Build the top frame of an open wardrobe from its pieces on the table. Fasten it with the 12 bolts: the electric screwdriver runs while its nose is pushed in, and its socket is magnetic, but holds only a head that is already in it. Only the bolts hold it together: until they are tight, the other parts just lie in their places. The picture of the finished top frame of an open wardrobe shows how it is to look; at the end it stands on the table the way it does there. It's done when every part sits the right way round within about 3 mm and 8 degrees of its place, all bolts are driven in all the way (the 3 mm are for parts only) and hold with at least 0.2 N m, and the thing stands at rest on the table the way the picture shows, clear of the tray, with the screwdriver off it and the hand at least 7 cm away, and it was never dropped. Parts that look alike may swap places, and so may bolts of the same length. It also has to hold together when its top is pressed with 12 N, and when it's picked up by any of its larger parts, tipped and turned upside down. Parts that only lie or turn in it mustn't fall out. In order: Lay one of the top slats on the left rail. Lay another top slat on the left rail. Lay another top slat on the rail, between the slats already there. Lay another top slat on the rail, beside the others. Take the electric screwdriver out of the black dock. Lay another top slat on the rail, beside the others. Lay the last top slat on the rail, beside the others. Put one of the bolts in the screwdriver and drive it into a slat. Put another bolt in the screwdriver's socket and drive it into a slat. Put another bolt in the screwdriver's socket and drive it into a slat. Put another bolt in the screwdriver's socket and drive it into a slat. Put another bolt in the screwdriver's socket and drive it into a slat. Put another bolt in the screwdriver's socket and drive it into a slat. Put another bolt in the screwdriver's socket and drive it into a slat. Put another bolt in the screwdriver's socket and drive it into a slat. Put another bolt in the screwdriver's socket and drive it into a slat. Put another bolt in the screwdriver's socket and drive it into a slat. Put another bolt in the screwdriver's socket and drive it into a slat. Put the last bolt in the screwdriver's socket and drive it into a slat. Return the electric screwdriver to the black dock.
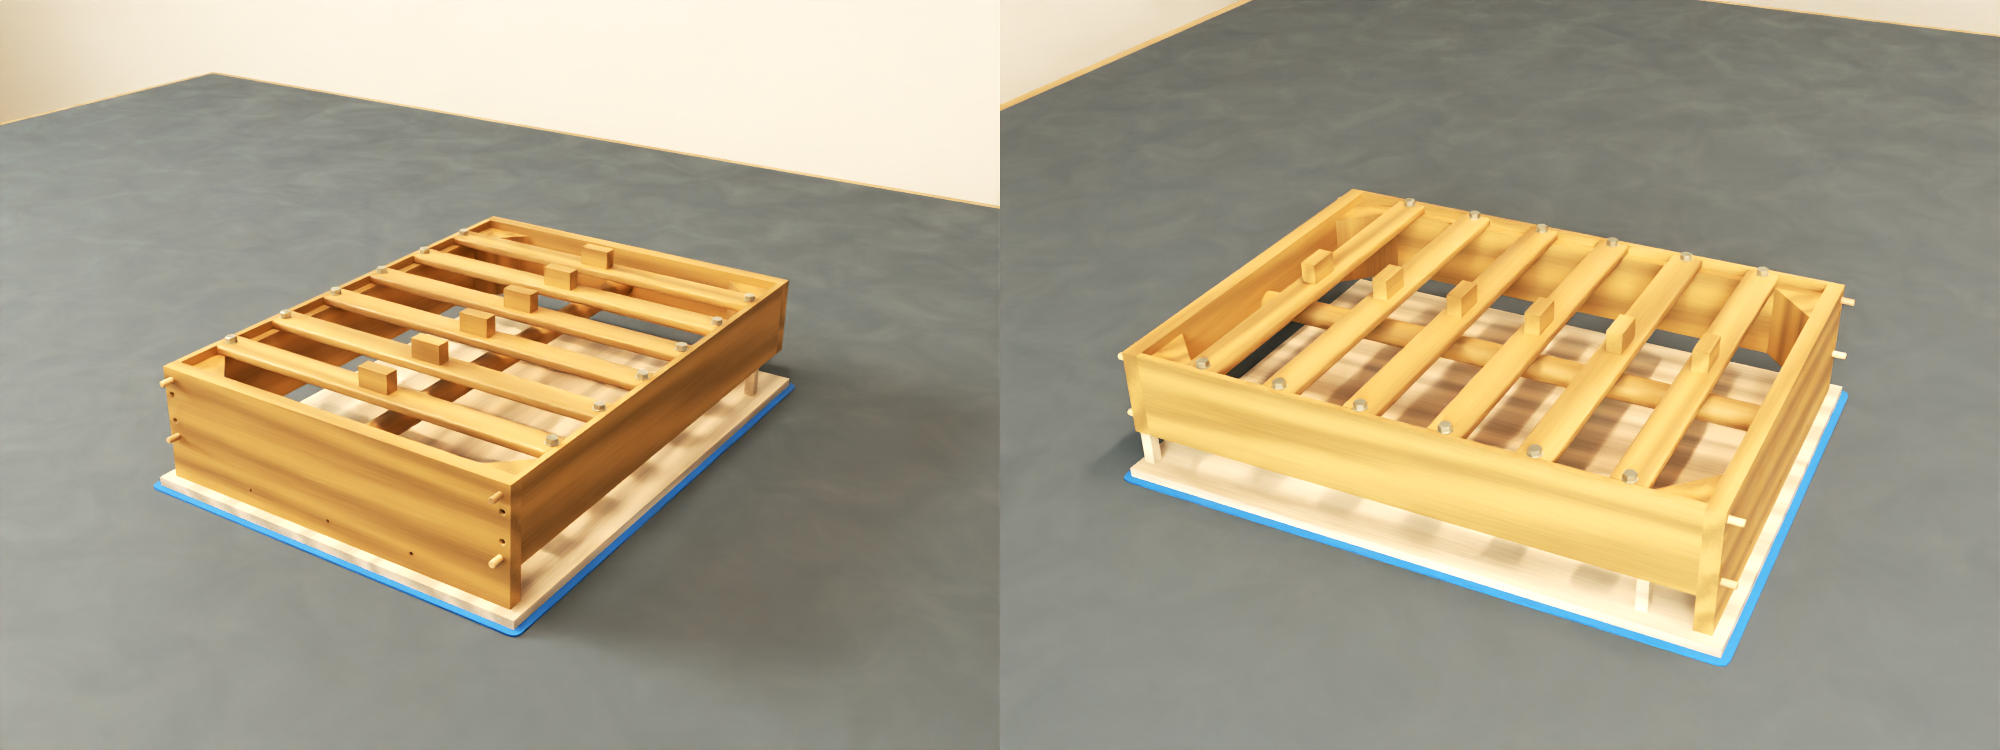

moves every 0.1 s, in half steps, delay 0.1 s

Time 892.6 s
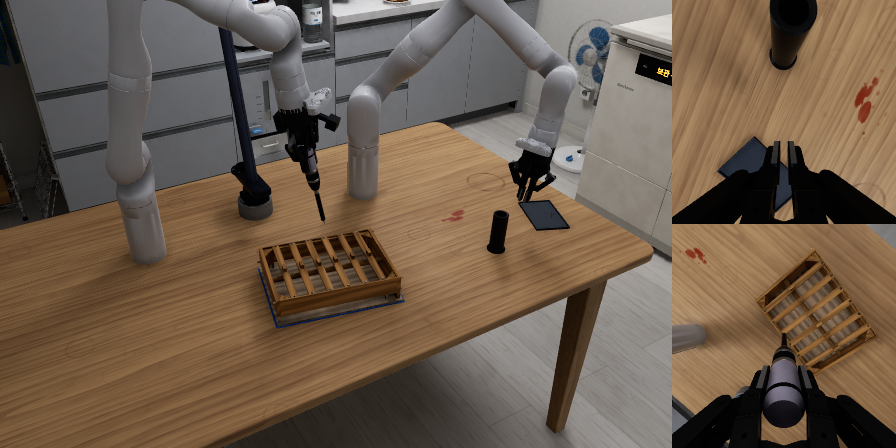C533 R478661567513599506471509405031e395561583 L629712611488599495417493555008e587586651

R425516495492464518500 L589540538508474486500
R429524492493474512500 L577546534507480488500
R438530496495482509500 L558548523503486490500
R456530496499490506500 L538544514502490492500
R474528497 L518534508501492494500
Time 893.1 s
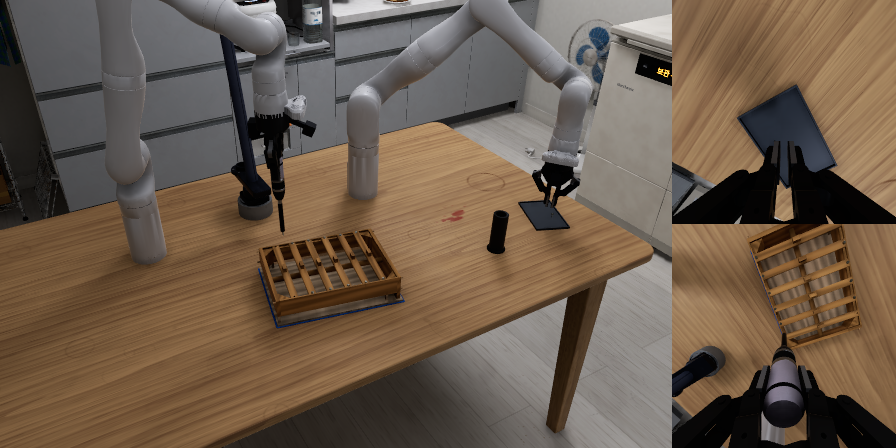C533 R460667565500600501496501400031e388560582 L649723620498600499407499538008e596595649

R490524497 L507526499
R498518499 L504520500501500498500
R500512500 L500516500
R500508500 L500508500
hold
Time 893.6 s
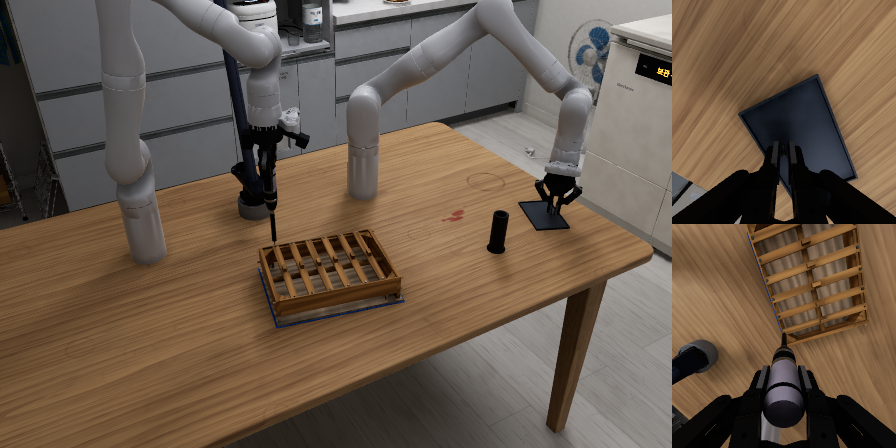C533 R458673565499600501497501400031e390560582 L651729620500600500407500536008e598597648

hold
hold
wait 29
L500506500
R503500499 L498512499
R503502499 L497514501
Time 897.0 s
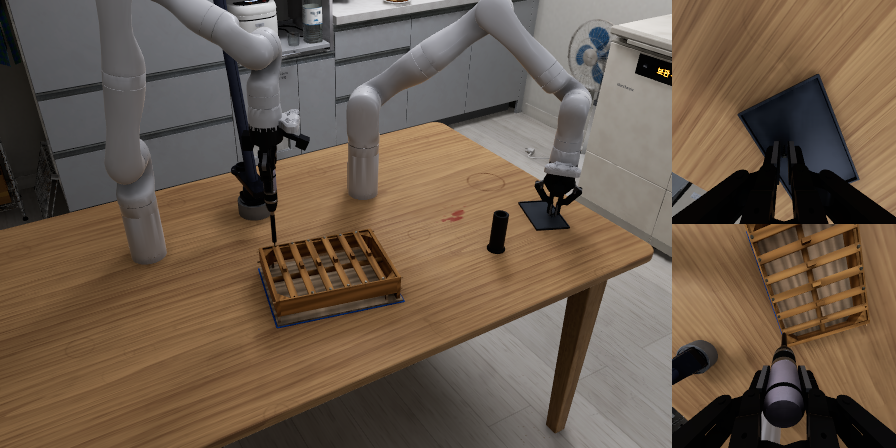C533 R458673565499600501497501400031e390560582 L651730620500600500407500536008e598598648

R501504498 L500512500
hold
R500502500
hold
hold
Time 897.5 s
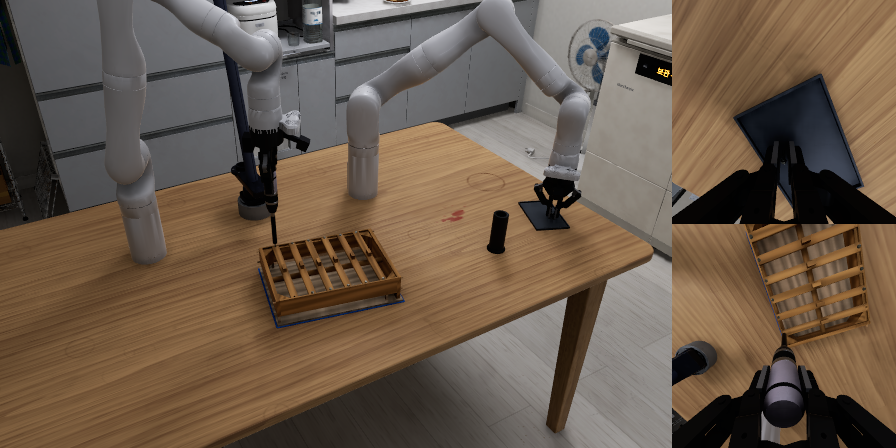C533 R458674565499600501497501400031e391560582 L651731620500600500407500536008e599599647

R500500500
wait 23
L500502500500500500495
R502500501
R502504501
R500504500
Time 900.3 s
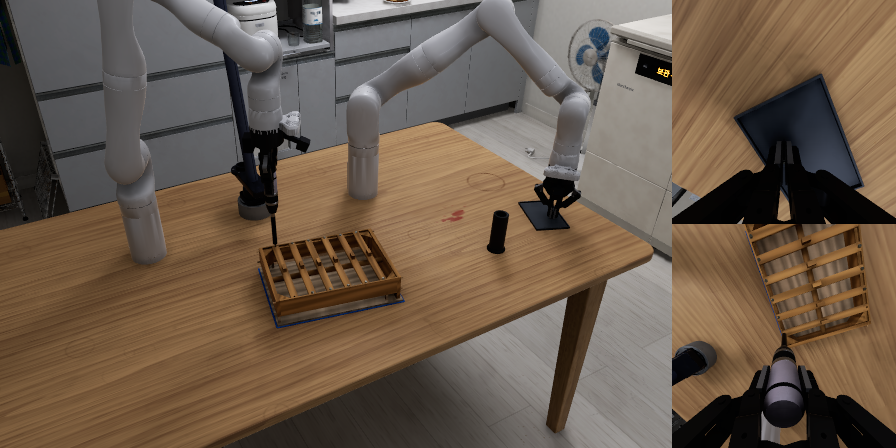C533 R459674565499600501497501400031e391560582 L651731620500600500407500536002e599599647

R498504499
R500502500
R500502500
hold
hold
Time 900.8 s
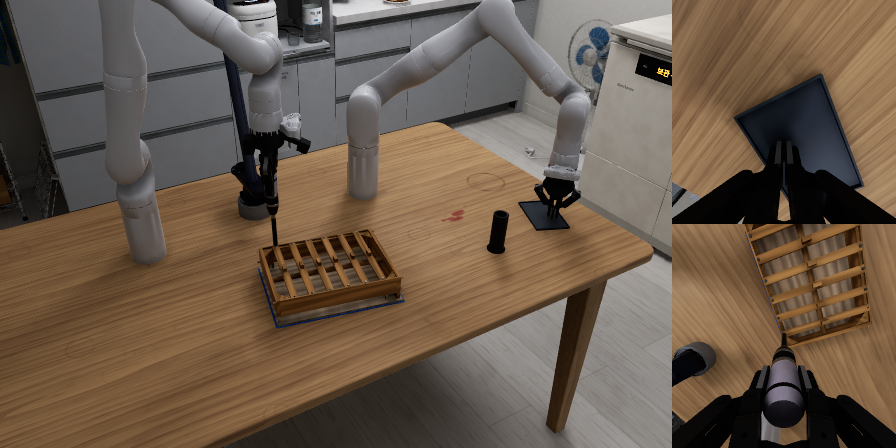C533 R459675565499600501497501400031e391561582 L651731620500600500407500536002e599599647

hold
hold
hold
hold
hold
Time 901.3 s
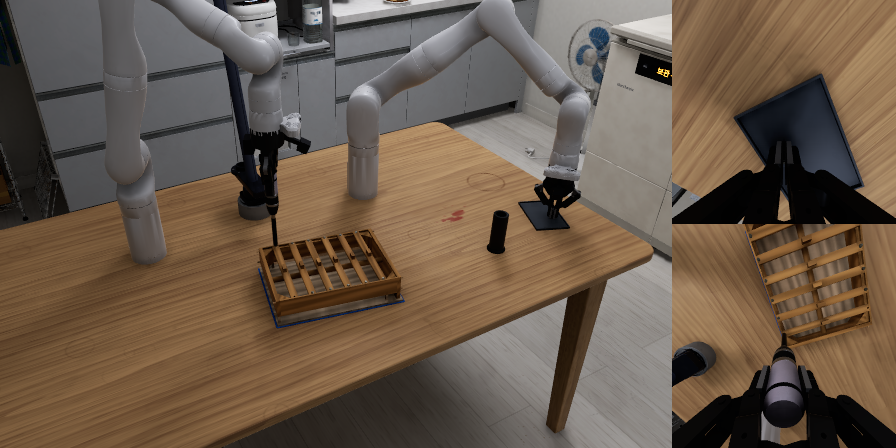C533 R459675565499600501497501400031e391561582 L651731620500600500407500536002e599599647

hold
hold
hold
hold
hold
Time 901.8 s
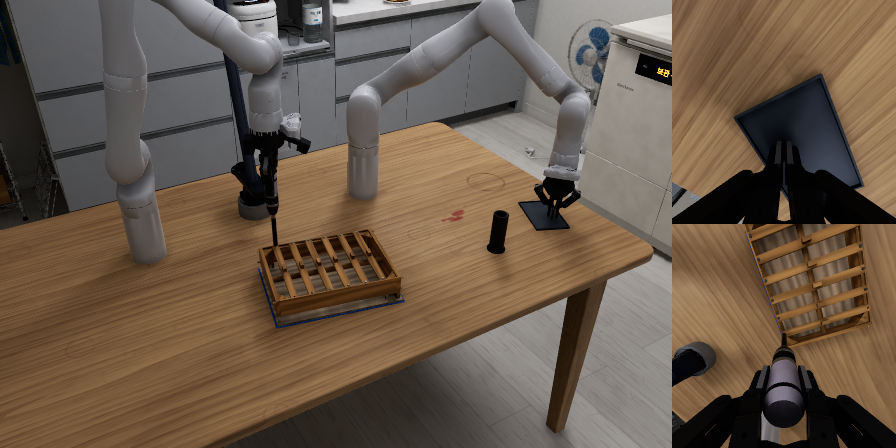C533 R459675565499600501497501400031e391561582 L651731620500600500407500536002e599599647

hold
hold
hold
hold
hold
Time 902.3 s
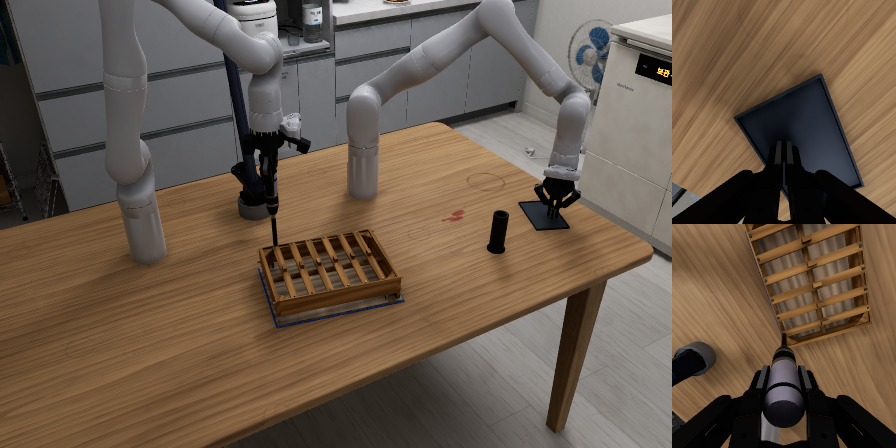C533 R459675565499600501497501400031e391560582 L651731620500600500407500536002e599599647

hold
hold
hold
hold
hold
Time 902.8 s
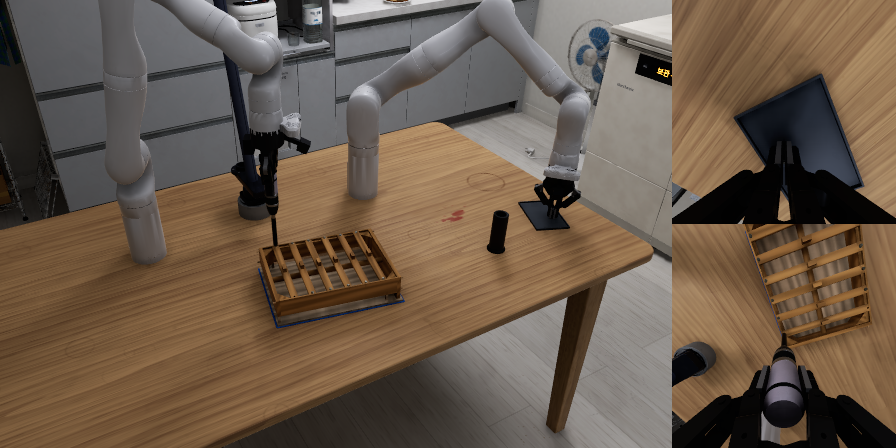C533 R459675565499600501497501400031e391560582 L651731620500600500407500536002e599599647

hold
hold
hold
hold
R499502502
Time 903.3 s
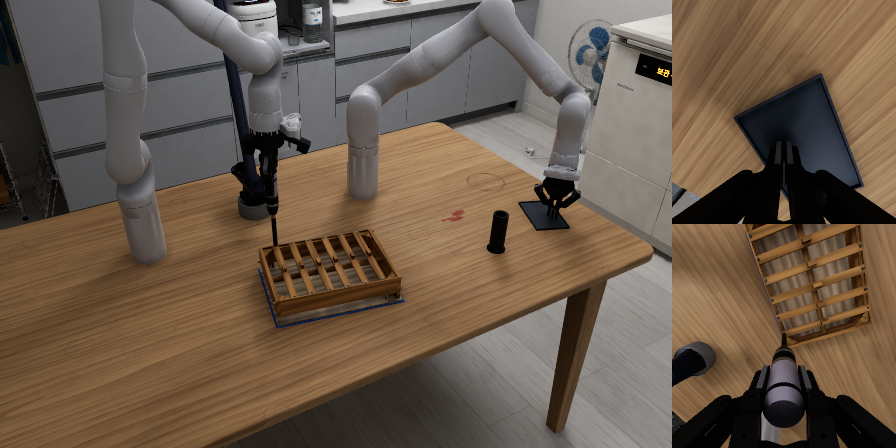C533 R459675565499600501497501400031e391560582 L651731620500600500407500536002e599599647

R498502503
hold
hold
hold
hold
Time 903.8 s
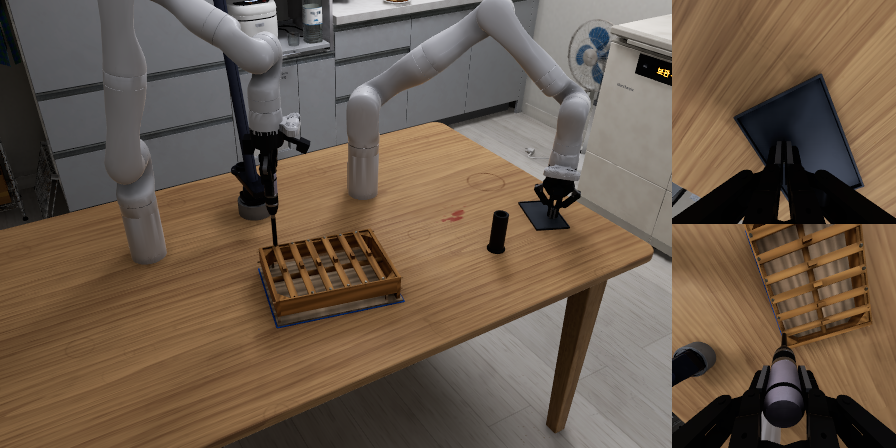C533 R458675565500600501497501400031e391560582 L651731620500600500407500536002e599599647

hold
R501500498
hold
hold
hold
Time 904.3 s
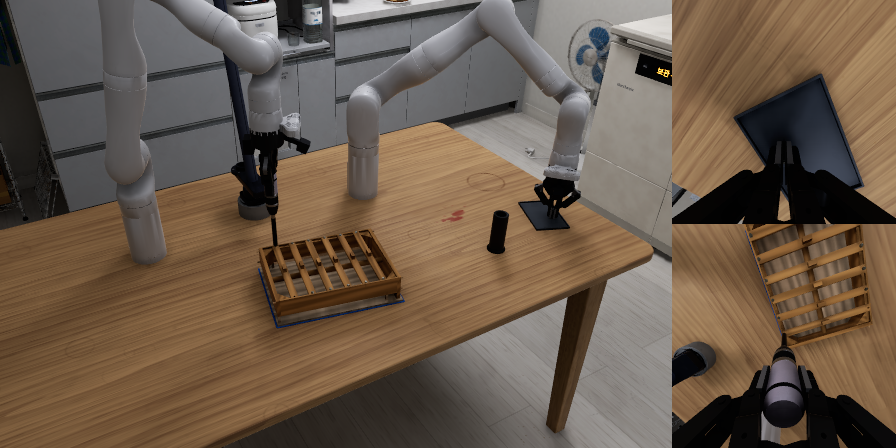C533 R458675565499600501497501400031e391560582 L651731620500600500407500536002e599599647

hold
hold
hold
hold
hold
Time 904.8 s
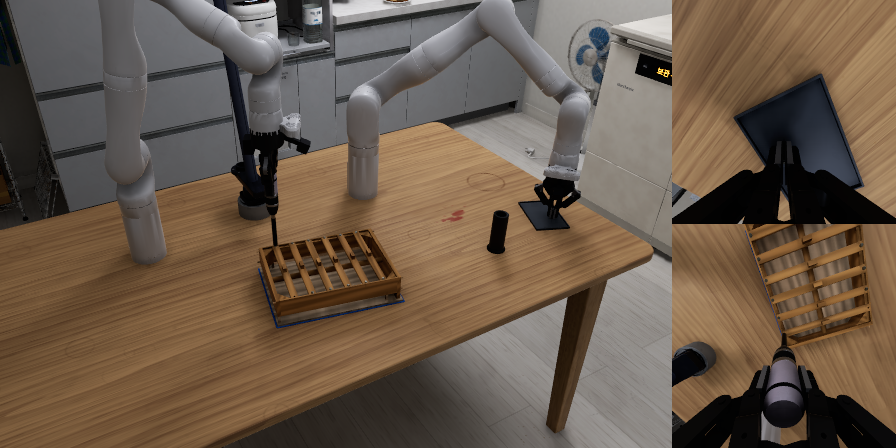C533 R458675565499600501497501400031e391560582 L651731620500600500407500536002e599599647

hold
hold
hold
hold
hold
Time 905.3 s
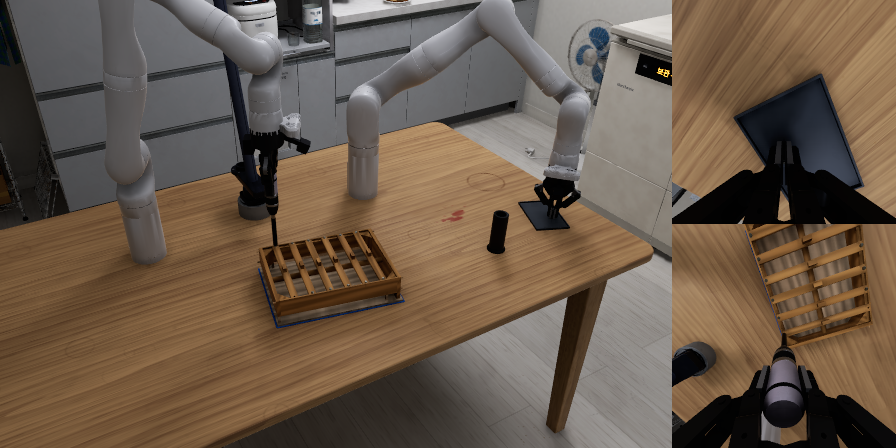C533 R458675565499600501497501400031e391560582 L651731620500600500407500536002e599599647

hold
hold
hold
hold
hold
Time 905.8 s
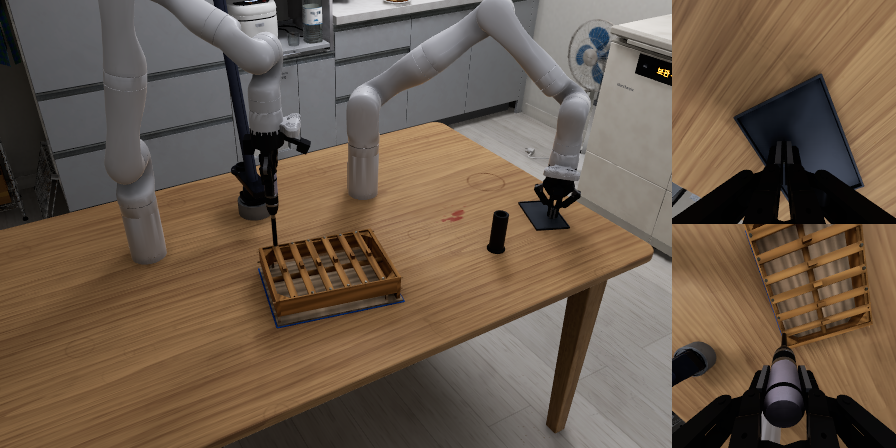C533 R458675565499600501497501400031e391560582 L651731620500600500407500536002e599599647

hold
hold
hold
hold
hold
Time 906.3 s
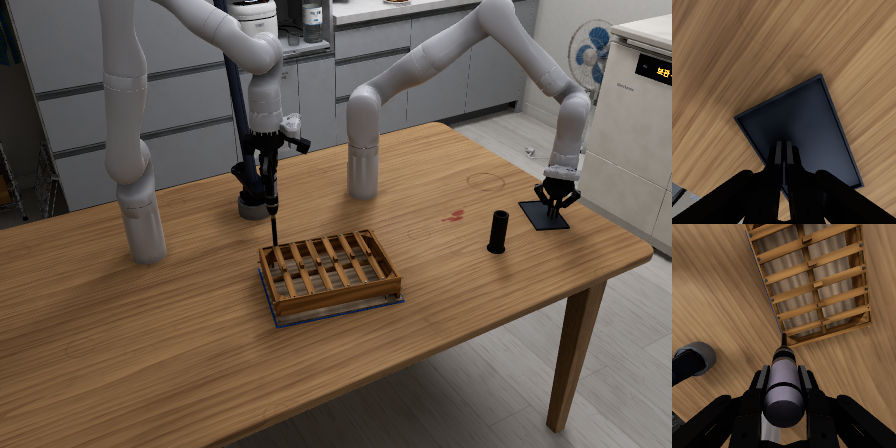C533 R458675565499600501497501400031e391560582 L651731620500600500407500536002e599599647

hold
hold
hold
hold
hold
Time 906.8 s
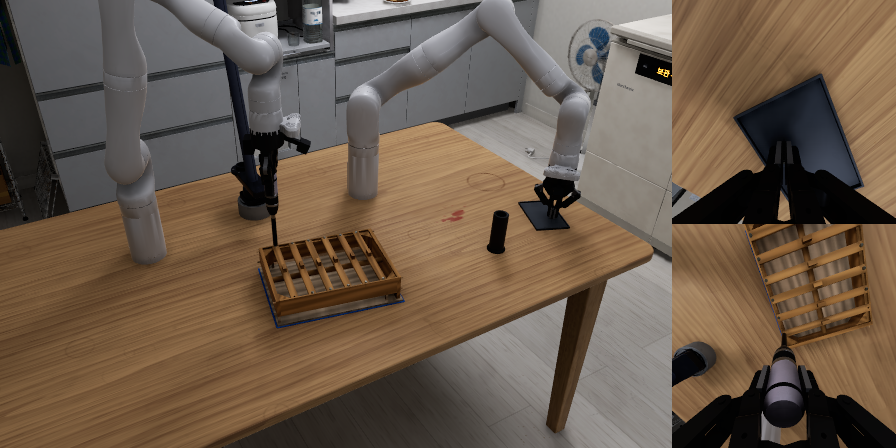C533 R458675565499600501497501400031e391560582 L651731620500600500407500536002e599599647

hold
hold
R497504501 L500492500
R495510502 L498476499
R495514502 L497458496
